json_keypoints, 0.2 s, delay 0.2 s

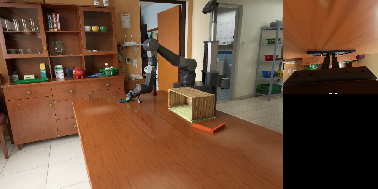R 633 57 778, 54 -64 -54, 77 64 0, 6. Base. Camera 626 1699 1210, -7 -97 -23, -100 8 -3
{"arm": {"points": [568.5, 134.2, 843.1, 623.0, 48.5, 778.0, 643.0, 65.2, 777.9]}, "base": [0.0, 0.0, 0.000]}

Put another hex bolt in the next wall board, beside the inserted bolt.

{"arm": {"points": [566.8, 142.3, 877.2, 621.1, 57.5, 811.2, 636.4, 70.4, 810.4]}, "base": [-0.1, 0.1, 0.000]}
